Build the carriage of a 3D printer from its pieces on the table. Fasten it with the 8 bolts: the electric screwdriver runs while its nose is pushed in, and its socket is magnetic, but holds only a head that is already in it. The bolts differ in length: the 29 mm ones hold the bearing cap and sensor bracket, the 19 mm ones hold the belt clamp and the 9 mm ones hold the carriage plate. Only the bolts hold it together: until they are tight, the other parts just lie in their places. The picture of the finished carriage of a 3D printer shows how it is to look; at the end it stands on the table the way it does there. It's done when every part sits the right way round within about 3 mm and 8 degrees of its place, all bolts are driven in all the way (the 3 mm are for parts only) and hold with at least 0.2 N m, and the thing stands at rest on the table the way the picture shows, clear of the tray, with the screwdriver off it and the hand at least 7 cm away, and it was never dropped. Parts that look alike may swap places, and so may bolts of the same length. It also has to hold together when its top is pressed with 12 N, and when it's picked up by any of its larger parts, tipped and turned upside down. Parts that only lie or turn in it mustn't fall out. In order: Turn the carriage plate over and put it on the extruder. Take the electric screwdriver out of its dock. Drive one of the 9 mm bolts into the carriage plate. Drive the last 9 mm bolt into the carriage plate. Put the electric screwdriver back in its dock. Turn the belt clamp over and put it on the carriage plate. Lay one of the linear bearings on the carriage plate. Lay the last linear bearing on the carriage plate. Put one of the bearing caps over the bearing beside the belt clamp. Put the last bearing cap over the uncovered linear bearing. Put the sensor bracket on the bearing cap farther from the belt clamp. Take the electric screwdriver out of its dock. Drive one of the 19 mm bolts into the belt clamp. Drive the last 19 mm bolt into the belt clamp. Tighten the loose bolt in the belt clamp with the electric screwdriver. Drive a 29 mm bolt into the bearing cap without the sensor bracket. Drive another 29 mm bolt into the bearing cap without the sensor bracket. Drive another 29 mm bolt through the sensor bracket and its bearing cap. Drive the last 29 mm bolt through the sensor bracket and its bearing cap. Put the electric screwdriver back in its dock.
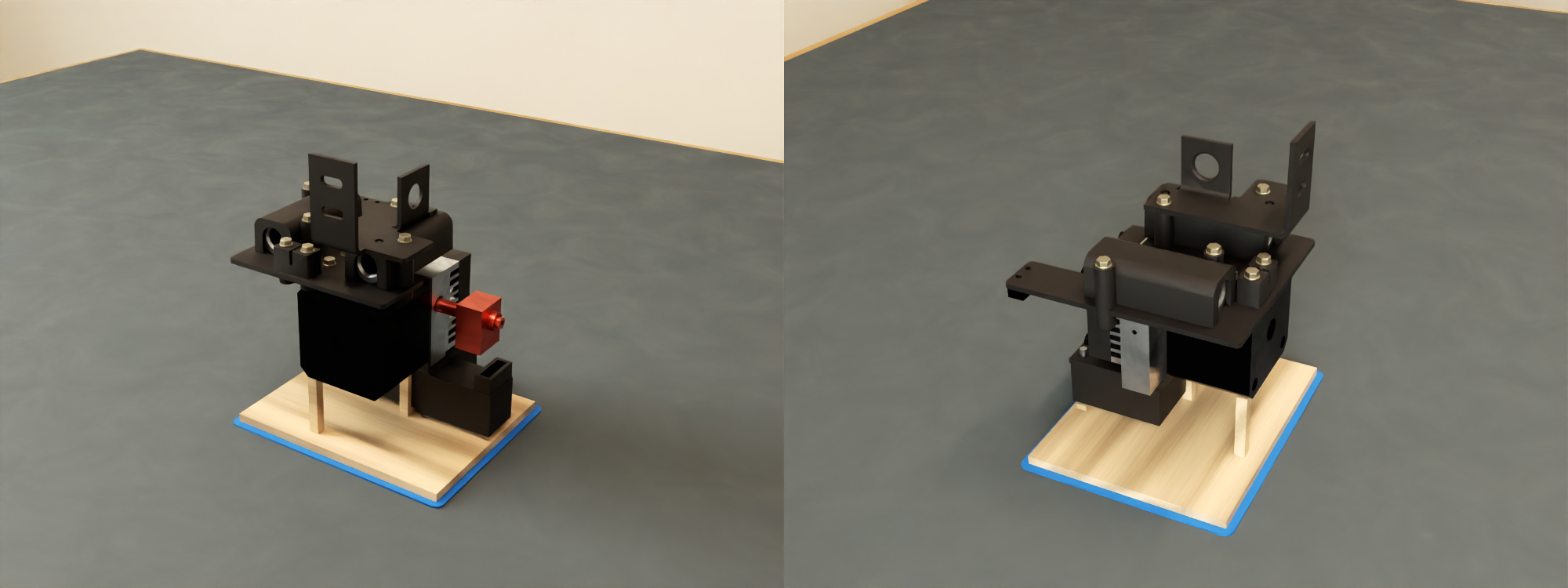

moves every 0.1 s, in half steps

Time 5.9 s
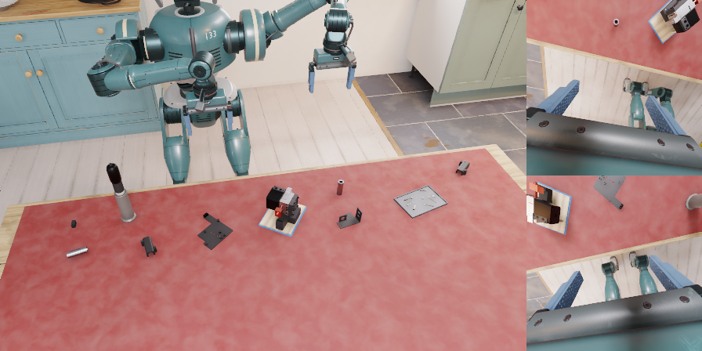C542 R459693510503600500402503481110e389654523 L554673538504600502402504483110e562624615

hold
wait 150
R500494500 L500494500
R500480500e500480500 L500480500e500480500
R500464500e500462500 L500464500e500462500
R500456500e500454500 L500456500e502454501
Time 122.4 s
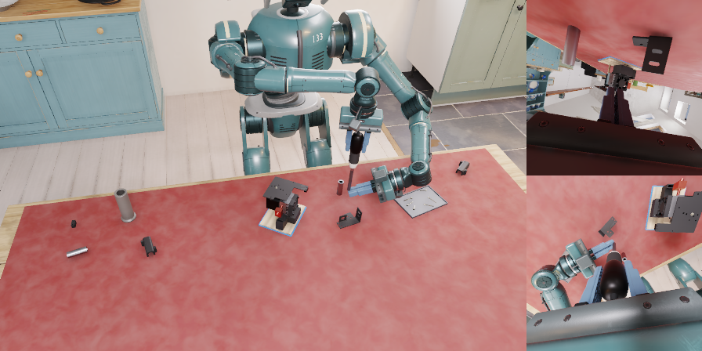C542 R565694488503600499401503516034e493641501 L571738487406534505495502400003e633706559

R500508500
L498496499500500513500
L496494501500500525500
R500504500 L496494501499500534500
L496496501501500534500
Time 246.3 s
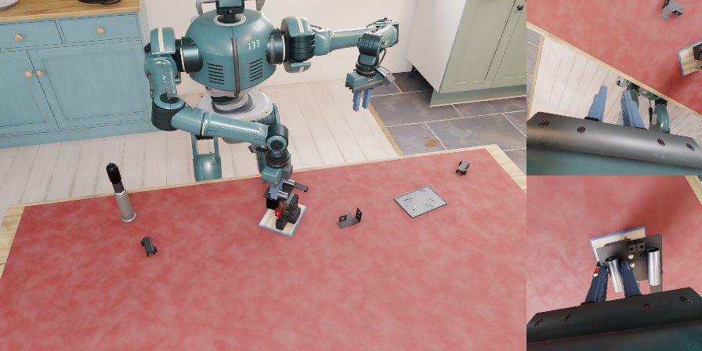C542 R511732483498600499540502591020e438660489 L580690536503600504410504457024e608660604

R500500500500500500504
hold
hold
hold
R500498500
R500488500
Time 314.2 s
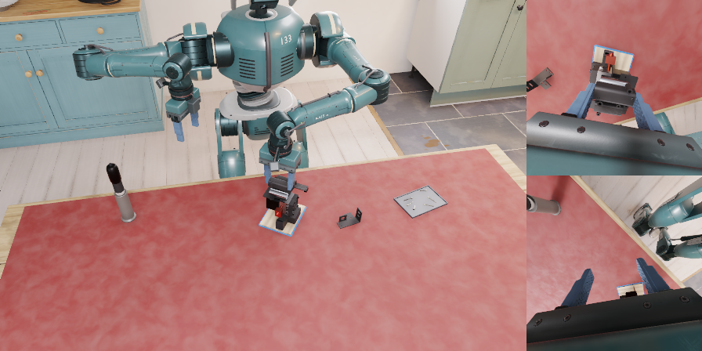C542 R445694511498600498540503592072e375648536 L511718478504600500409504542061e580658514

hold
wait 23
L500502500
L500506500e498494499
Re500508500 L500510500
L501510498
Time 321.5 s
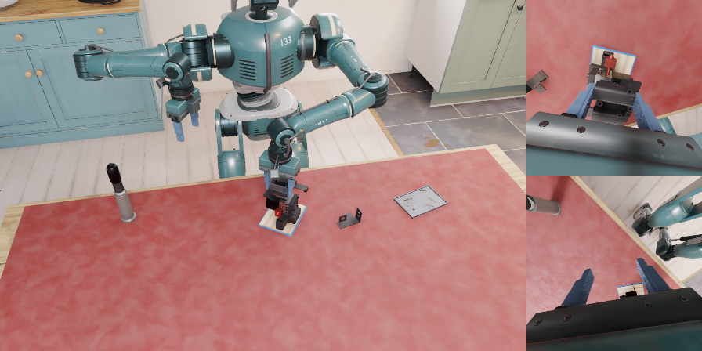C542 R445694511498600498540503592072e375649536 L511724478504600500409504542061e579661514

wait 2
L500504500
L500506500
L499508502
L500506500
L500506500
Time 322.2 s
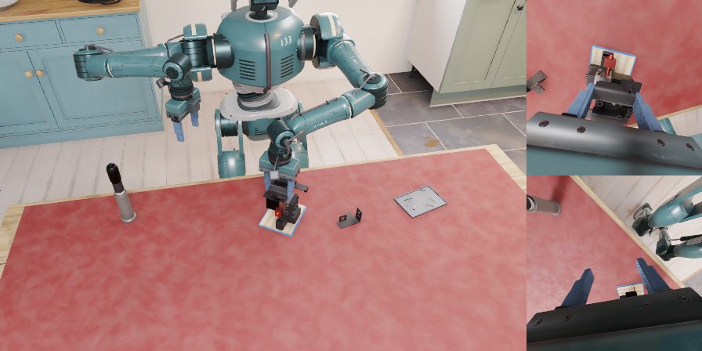C542 R445694511498600498540503592072e375649536 L511725478504600500409504542061e579661514

L500506500
L500506500
L500506500
L500506500
L500508500
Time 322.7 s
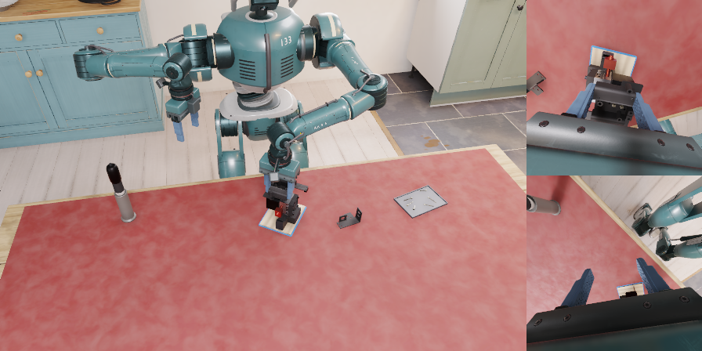C542 R445694511498600498540503592072e375649536 L511727478504600500409504542061e579662514

L500508500
L500506500
L500506500
L500508500
L500500500
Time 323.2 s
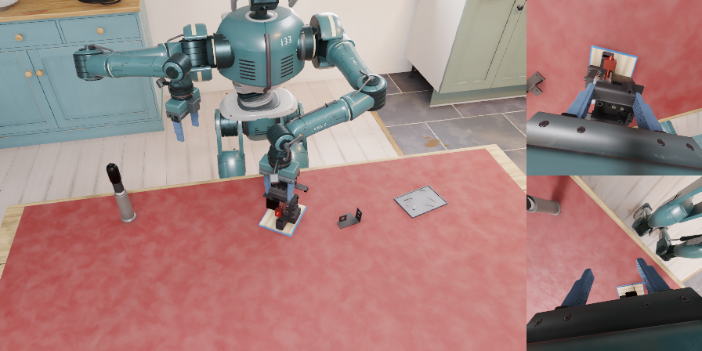C542 R445693511498600498540503592072e375649536 L511728478504600500409504542061e578663513

hold
hold
hold
hold
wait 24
L500500500500500500515
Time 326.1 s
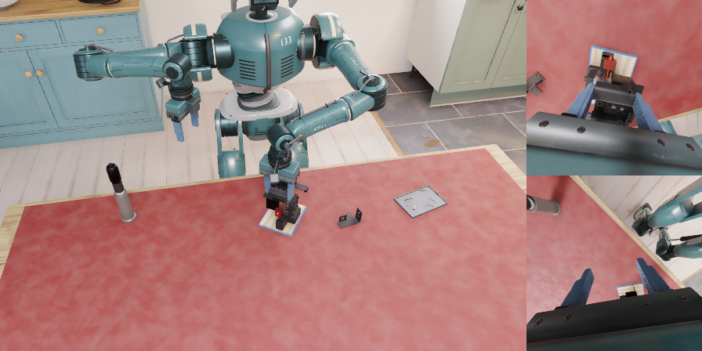C542 R445694511498600498540503592072e375649536 L511728478504600500409504542061e579663514

L500500500500500500507
hold
hold
hold
L500488500
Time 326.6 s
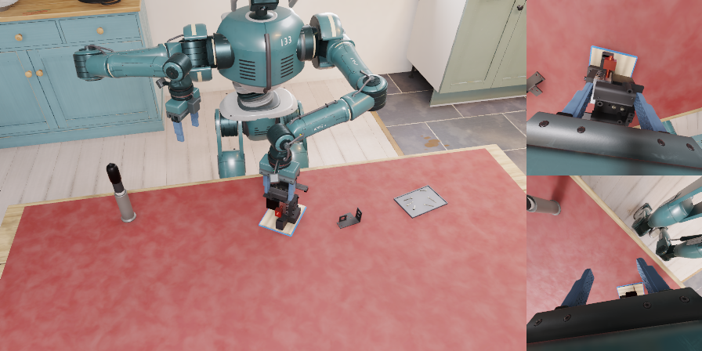C542 R445694511498600498540503592072e375649536 L511728478504600500409504542068e579663514

L500474500500500500504
L500466500
L500468500
L500478500
hold
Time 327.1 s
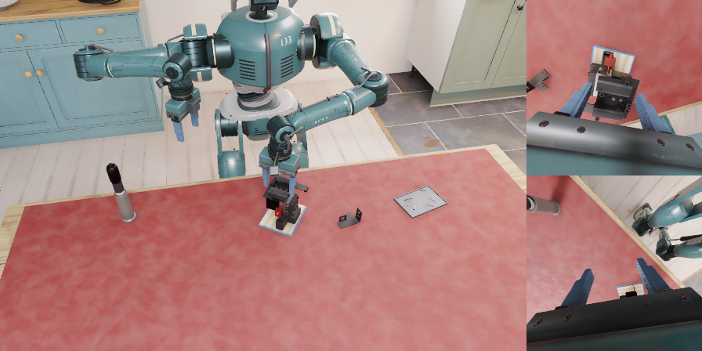C542 R445694511498600498540503592072e375649536 L511721478504600500409504542072e579660514

hold
hold
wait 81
L500500500500500500503
L517492499500504500500
L539480498500508500490
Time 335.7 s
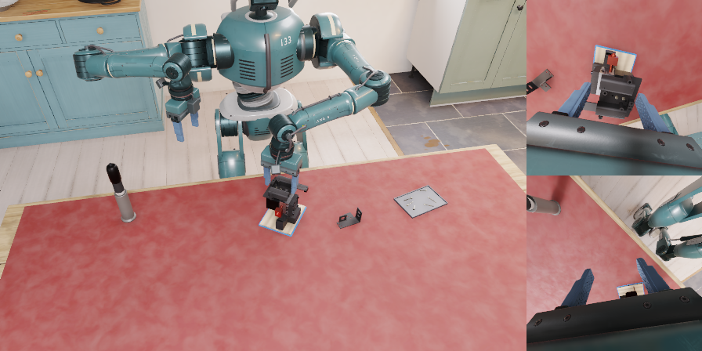C542 R445694511498600498540503592072e375649536 L514720478504600500410504544075e580659514

L569482496500520500500
L596494493500534500483e573492529
L608512493501546498500
L606528492501552498493
L602544493501552498500
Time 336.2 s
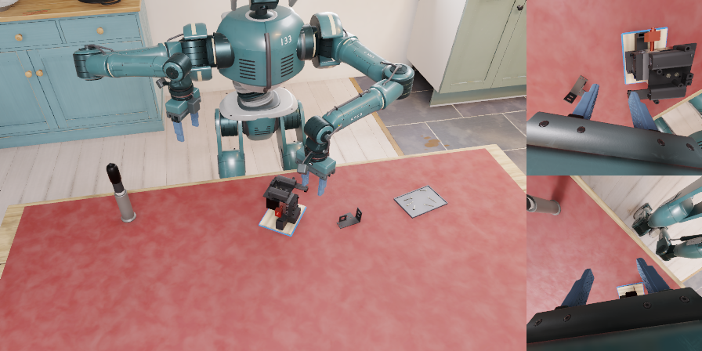C542 R445694511498600498540503592072e375649536 L539722476504600498432504573050e598659522

L597552493500550500496
L593560494500546500500e545520535
L585566493501540498500
L568564494501530498500
L546552495500516500500
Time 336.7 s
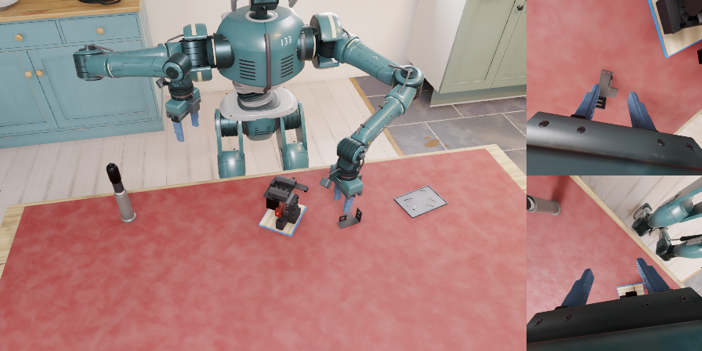C542 R445693511498600498540503591072e375649536 L560738475504600497462504592046e609665530

L526532498500506500500
L508512501500502500503
hold
L500498500498500499497
hold
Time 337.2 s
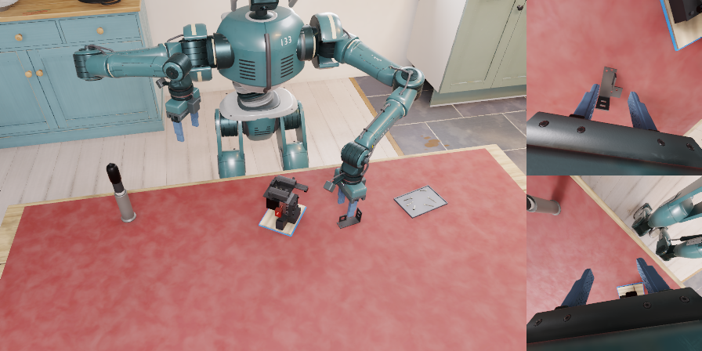C542 R445694511498600498540503592072e375649536 L562741475504600496464505593045e610667532

hold
hold
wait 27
L500502500500500500488
L500510500
L502518501500500500476
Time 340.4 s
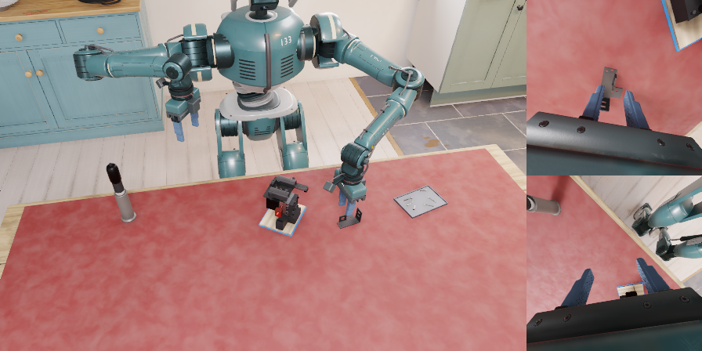C542 R445694511498600498540503592072e375649536 L562742475504600496464505593029e610668532

L502520501
L503522499500500500489
L501526498
L500530500
L500528500
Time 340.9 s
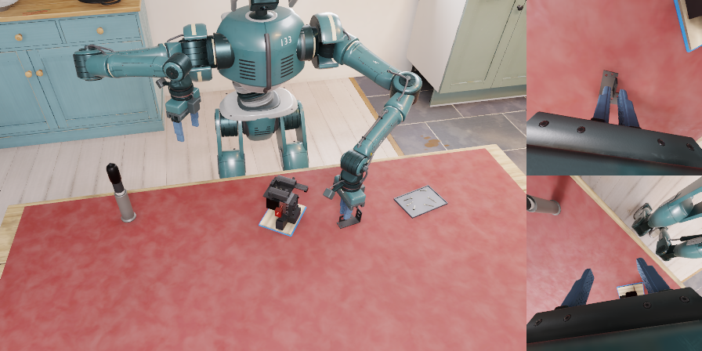C542 R445694511498600498540503592072e375649536 L562749475504600496464505593014e609671531

L502524501
L500516500
hold
hold
L499500502500502500486
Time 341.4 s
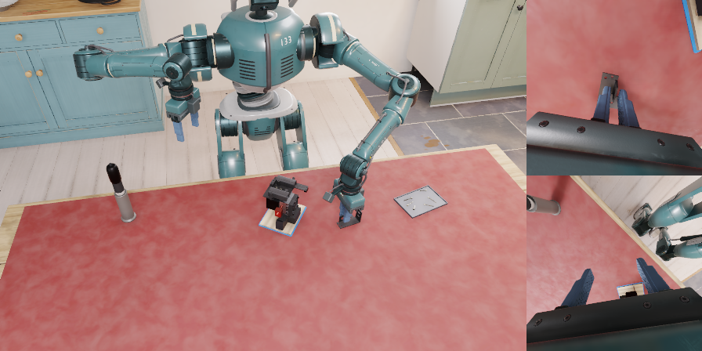C542 R445694511498600498540503592072e375649536 L562752475504600496464505593014e608673531

hold
hold
hold
hold
hold
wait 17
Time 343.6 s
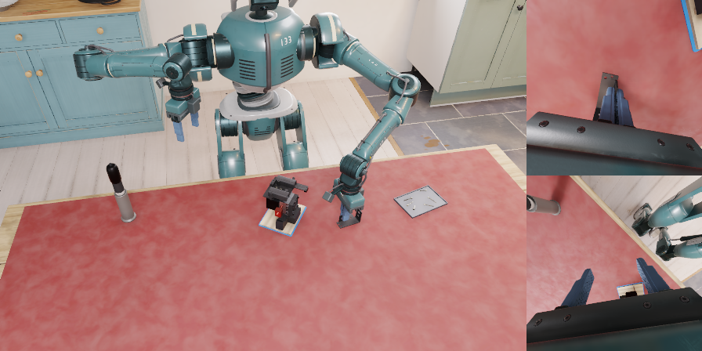C542 R445694511498600498540503592072e375649536 L562752475504600496464505593002e608673531

L500488500e501486498
L500468500
L498450499500498500500
L496440501500494500500
L483430501500478500500
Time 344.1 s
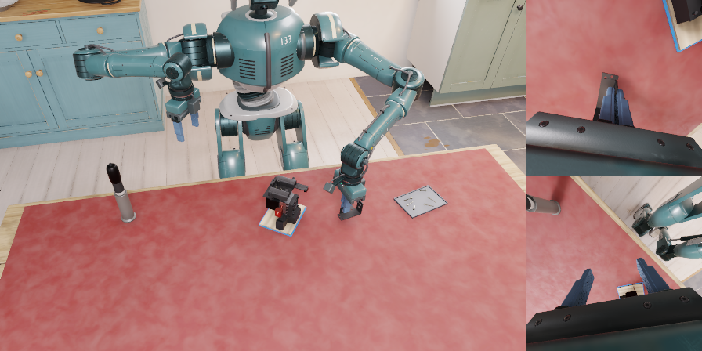C542 R445694511498600498540503592072e375648536 L562741476504600496461505592002e610668532

L463422502500456500500
L449424502500438500500e483466482
Re500504500 L444434502500430500500
L444442502500426500500e474474476
L444450504502426501500
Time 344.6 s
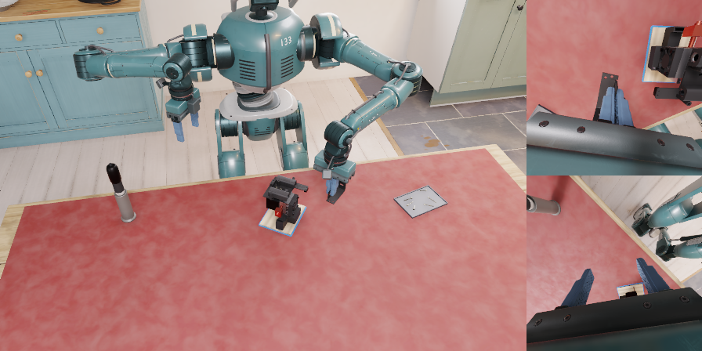C542 R445694511498600498540503592072e375649536 L549722475505600499415505553002e606660527

L442452501500426500500
L444460502500426500500
L442464503500426500500e465478478
L442466503500426500500
L442468503500426500500
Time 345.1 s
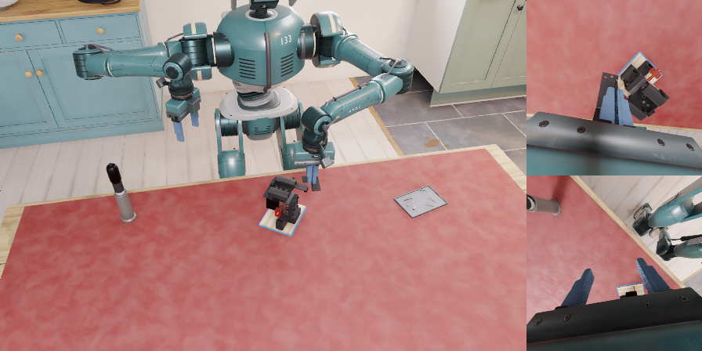C542 R445694511498600498540503592072e375648536 L535712476505600503401505487002e597654521

L444472504499426502500
L442474503499428502500e460482482
L442478503500426500500
L442484503500426500500
L442492503500426500500
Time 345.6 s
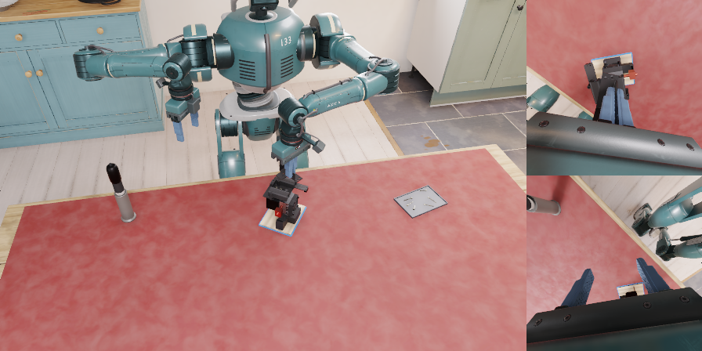C542 R445693511498600498540503591072e375649536 L521706477502600505431505428002e585651516

L449510502500436500500
L460528501500448500500
L478538501500468500500
L491538501e492512497
L498528499
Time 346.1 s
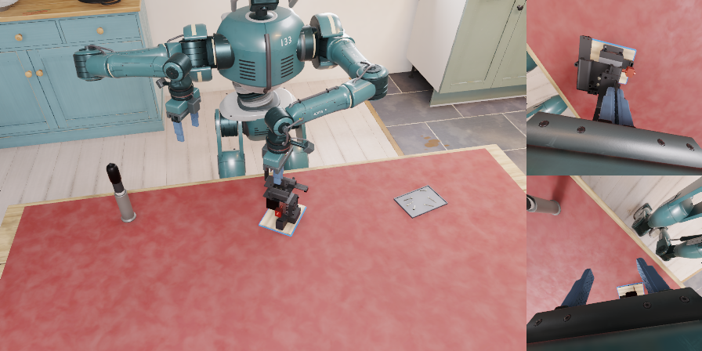C542 R445694511498600498540503592072e375649536 L514714478500600506458505409002e578654513

hold
L502502501
hold
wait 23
L500502500
L498506499
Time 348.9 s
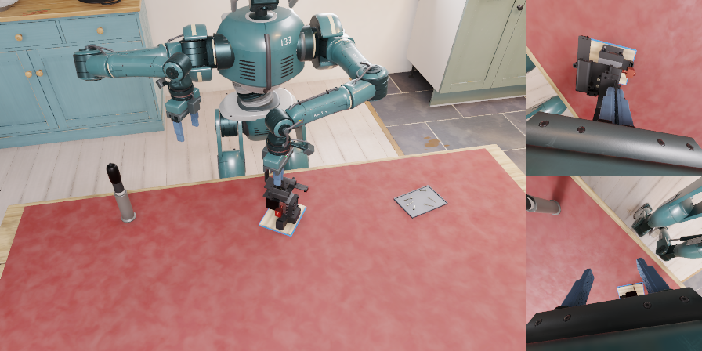C542 R445694511498600498540503592072e375649536 L514715478500600506458505409002e578655513

L500510500
L500512500
L501512498
L501512498
L500510500
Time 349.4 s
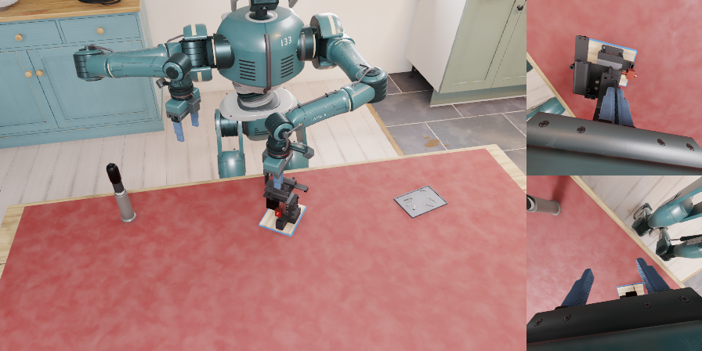C542 R445694511498600498540503592072e375649536 L514718478500600506458505409002e577656513

L500510500
L500510500
L500508500
L500504500
L500504500
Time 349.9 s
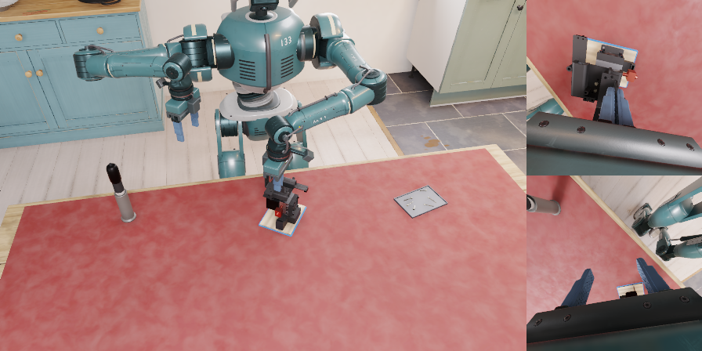C542 R445694511498600498540503592072e375649536 L514720478500600506458505409002e577658513

L500504500
L500504500
L500504500
L500504500
L500500500
hold
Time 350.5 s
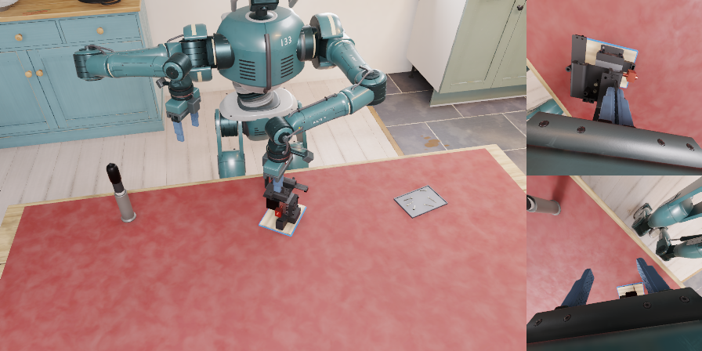C542 R445694511498600498540503592072e375649536 L514721478500600506458505409002e577658513

hold
hold
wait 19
L499500502
hold
hold
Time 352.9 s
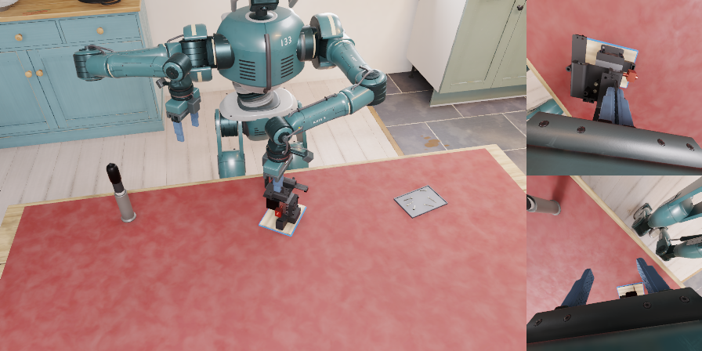C542 R445694511498600498540503592072e375649536 L514721478500600505458505409002e577658513

L499500502500498500500
hold
L500500500500500500500
L500500500
hold
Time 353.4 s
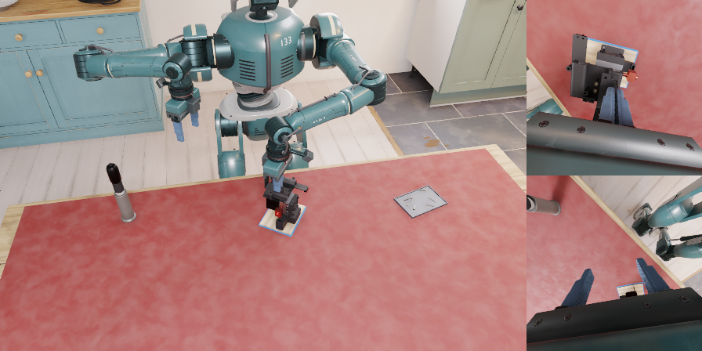C542 R445694511498600498540503592072e375649536 L514721478500600505458505409002e577658513

hold
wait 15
L500500500500500500514
L500500500500500500507
hold
hold
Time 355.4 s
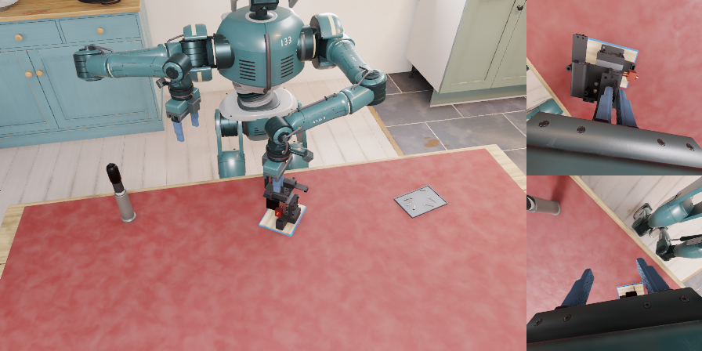C542 R445694511498600498540503592072e375649536 L514721478500600505458505409009e577658513

L500494500500500500503
L500480500
L501470498500500500505
L500466500
L500474500
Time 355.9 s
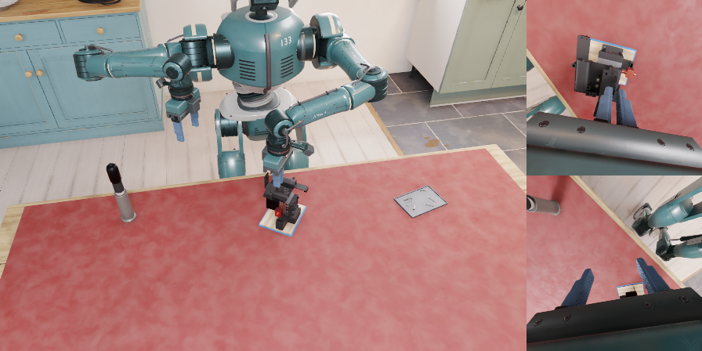C542 R445694511498600498540503592072e375649536 L514715478500600505458505409013e578655513

L500488500
hold
hold
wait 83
R496496499
R482482492501494498500
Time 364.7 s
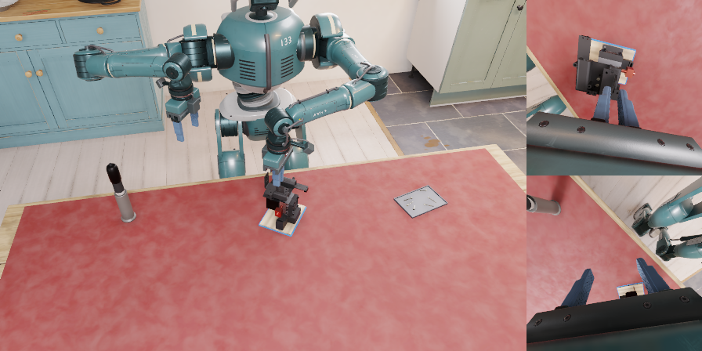C542 R445693511498600498540503592072e375649537 L514714478500600505458505409014e578655513

R463468483502486494500
R442458472502468488500
R426458462499452485503
R413464458498438482500
R409472456494430485497
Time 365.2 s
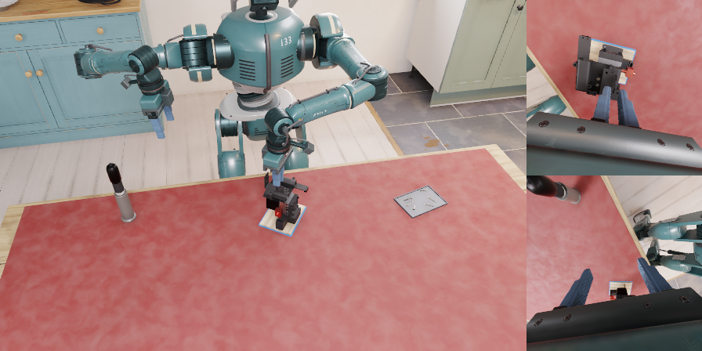C542 R428683503510600500507500600075e370654548 L514714478500600505458505409014e578655513

R410482454490426492500
R412488455487424500494
R411496457487422506500
R413506458490424511500
R413522458492424516500
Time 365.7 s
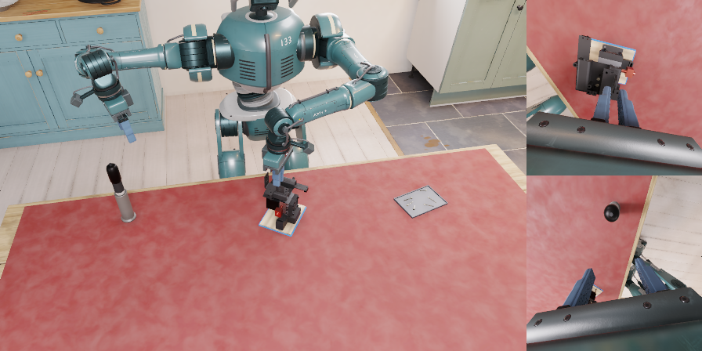C542 R403681491512599498441508580067e369656552 L514714478500600505458505409014e578655513

R420536462494428519500
R440550471495446515500
R463558483497468509503
R484554492498486506500
R496540499
